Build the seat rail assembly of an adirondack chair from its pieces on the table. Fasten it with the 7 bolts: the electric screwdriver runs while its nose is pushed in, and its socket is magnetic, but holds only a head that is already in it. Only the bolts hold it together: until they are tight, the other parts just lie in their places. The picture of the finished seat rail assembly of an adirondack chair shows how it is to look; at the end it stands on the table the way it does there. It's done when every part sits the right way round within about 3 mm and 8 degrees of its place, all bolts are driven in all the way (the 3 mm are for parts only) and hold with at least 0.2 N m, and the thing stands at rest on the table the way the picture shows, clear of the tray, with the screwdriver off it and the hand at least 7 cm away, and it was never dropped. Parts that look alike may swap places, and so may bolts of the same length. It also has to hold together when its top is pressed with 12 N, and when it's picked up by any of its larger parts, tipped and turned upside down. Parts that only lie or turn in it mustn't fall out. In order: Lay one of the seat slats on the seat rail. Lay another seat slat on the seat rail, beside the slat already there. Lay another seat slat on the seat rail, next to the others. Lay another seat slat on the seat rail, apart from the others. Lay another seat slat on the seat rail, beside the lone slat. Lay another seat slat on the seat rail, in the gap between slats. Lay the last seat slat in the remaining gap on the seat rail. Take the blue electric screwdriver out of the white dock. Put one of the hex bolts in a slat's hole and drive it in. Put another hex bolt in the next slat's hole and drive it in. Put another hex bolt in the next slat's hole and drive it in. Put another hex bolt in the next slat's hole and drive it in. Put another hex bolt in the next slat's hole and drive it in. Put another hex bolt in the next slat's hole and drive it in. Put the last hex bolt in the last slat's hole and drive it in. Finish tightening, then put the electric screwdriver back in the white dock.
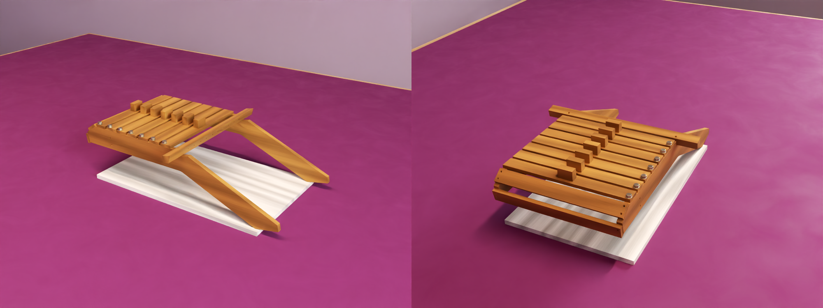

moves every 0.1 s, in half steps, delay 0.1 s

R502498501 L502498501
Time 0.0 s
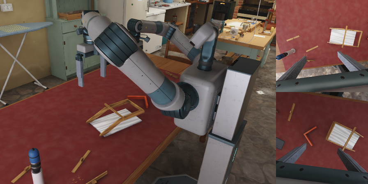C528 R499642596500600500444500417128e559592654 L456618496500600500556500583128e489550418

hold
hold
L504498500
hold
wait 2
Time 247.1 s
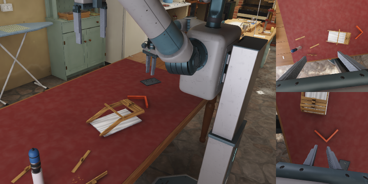C528 R529656621500600500436500577037e593582673 L456571497500600500556500583128e488502418

R577464612
R574464613
R568466607
R556472589
R542480565
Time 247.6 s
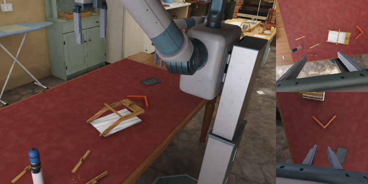C528 R544649644500600499436500576041e622579675 L456571497500600500556500583128e488502418

R526488537503500499503
hold
R505496504503500499495
hold
R502498496500500500500
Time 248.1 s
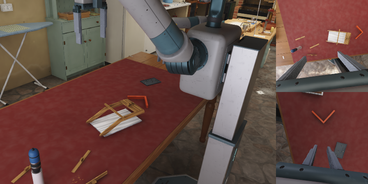C528 R548647651500600500436500576039e630578674 L456571497500600500556500583128e488502418

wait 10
L502500496
L498502490500498500500
L494504478499496502500
L488510462499492502500
L481516447501490503500
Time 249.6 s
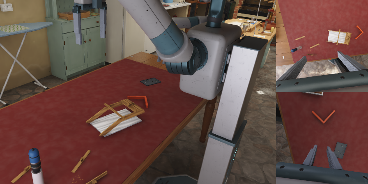C528 R548647651500600500436500576039e630578674 L455572496500600500555500584128e488503417

L477524432499486502500
R501498498 L473532419499484502500e498554438
L473542410499482502500
L473554404499482502500
L476566401499482502500
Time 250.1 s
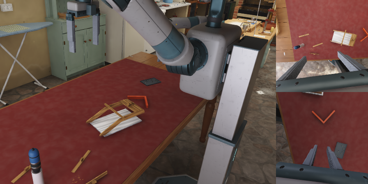C528 R548647651500600500436500576039e630578674 L451577482499600500547501588128e488512406

L478576402498482499500e497598425
L482586408498482499500
L486596418498482499500e490618437
L491604429499484497500
L495610444499488497500e484630454
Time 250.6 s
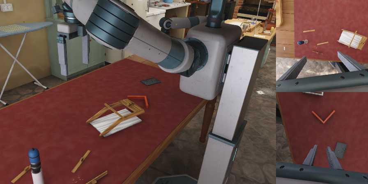C528 R548647651500600500436500576039e630578674 L446593463499600500535501594128e488533390

L498612458497490497500e479632467
L502612475
L504608491498494499500e476628490
L507602505e474622500
L508594516500500500500
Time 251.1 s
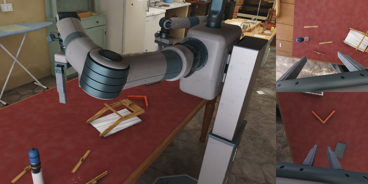C528 R548647650500600500436500576039e630578674 L445616455501600499528500596128e484561382

L509584525
L509576530
L508564534502502501500e471606527
L506552533501504503500
L507542531
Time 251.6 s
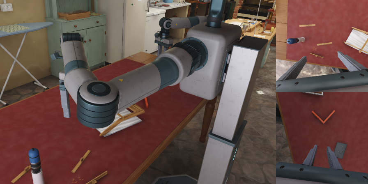C528 R548647651500600500436500576039e630578674 L446633461501600500528500596128e479582385

L506530526e482550523
L507520520
L504510510500502500500
hold
hold
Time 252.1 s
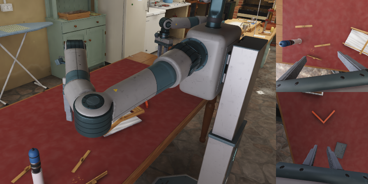C528 R548647651500600500436500576039e630578674 L446640466500600500530500595128e476592389

hold
hold
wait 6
L503508499499500502491
L505530498
L506560496500500500481
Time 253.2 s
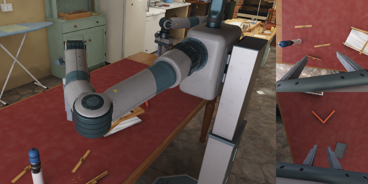C528 R548647651500600500436500576039e630578674 L446641466500600500530500595119e476592389

L503592497502500501500
L502614496502500501481
L503628497
L503632497499500502481
L506634500
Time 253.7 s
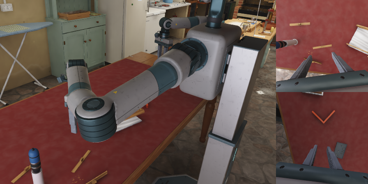C528 R548647651500600500436500576039e630578674 L447661465500600500530500595067e479594387

L506632500499500502485e517578511
L504630502
L501622498501500503492
L499612497
L499598497
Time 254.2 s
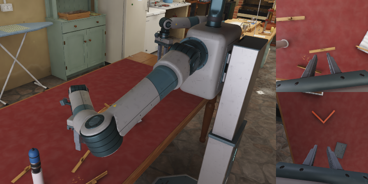C528 R548647651500600500436500576039e630577674 L447688466500600500530500595039e482608389

L500578500
L500556500
L500530500
hold
L503502499
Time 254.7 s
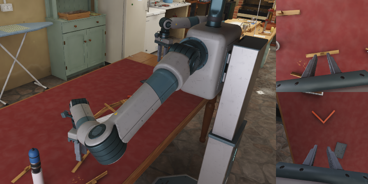C528 R548647651500600500436500576039e630577674 L446702465499600500530500595039e484617391

hold
hold
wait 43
L500502500
L499512502
L498522504501500498500
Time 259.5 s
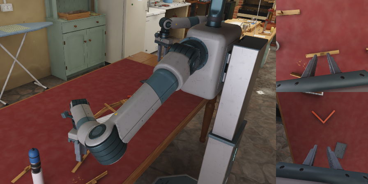C528 R548647651500600500436500576039e630577674 L447702465499600500530500595039e485618391

L498528504
L499526502
hold
L503508499500500500472
hold
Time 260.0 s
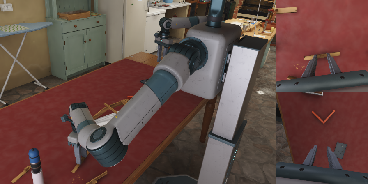C528 R548647651500600500436500576039e630577674 L446707466500600500530500595039e485621393

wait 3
L502500501500500500493
L502494501500500500504
L504476502500502500500
L509454510500510500500
L518432536500526500500
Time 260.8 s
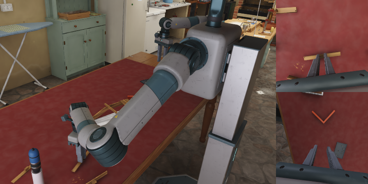C528 R548647651500600500436500576039e630577674 L446706466500600500531500595017e485621393

L529422564500546500500
L537430592500564500500
L545446610500578500500
L548460618500584500500
L549466620500586500500
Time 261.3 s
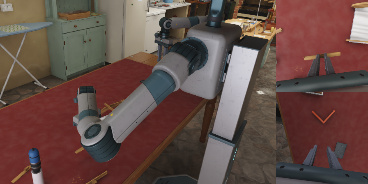C528 R548647651500600500436500576039e630577674 L453693482500600500564500577017e479623399

L551470621500586500500
L553474622500588500500e445542616
L554474625501588498500e436524621
L556474625501586498500e427496623
L555470623501586498500e423476626
